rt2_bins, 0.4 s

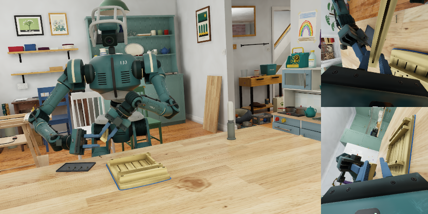R 521 -81 124, 42 91 6, 46 -15 -88, 31. L 484 -49 132, 0 -68 -73, -2 73 -68, 27. Base. Camera 1741 74 447, -98 11 -16, 12 99 -8

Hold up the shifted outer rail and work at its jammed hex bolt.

0 129 121 135 128 128 128 185 128 128 128 128 128 128 254 128 128 128
